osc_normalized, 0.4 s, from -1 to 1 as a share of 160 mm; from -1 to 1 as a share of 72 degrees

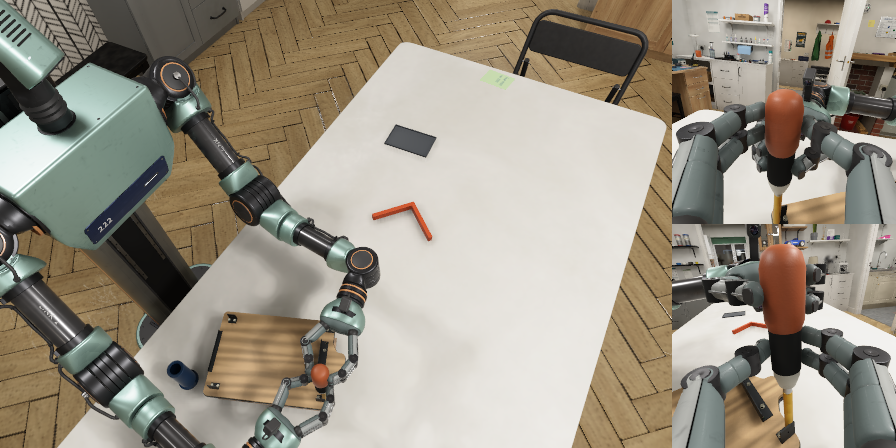R 654 -101 201, 19 98 -3, 98 -19 0, 23, tips 0 -19 144, 12 21 146, -12 21 146. L 656 -89 250, 16 -99 1, -99 -16 3, 27, tips 0 22 144, 12 -22 146, -12 -23 146. Base. Camera 833 -250 1088, -32 46 -83, 86 51 -5

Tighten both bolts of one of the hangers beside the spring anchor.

[-0.001, 0.000, 0.026, 0.000, 0.000, 0.000, 0.87, 0.000, 0.000, 0.000, 0.000, 0.000, 0.000, 0.000, 0.000, 0.000, -0.001, 0.002, 0.026, 0.000, 0.000, 0.000, 0.80, 0.000, 0.000, 0.000, 0.000, 0.000, 0.000, 0.000, 0.000, 0.000, 0.000, 0.000, 0.000]
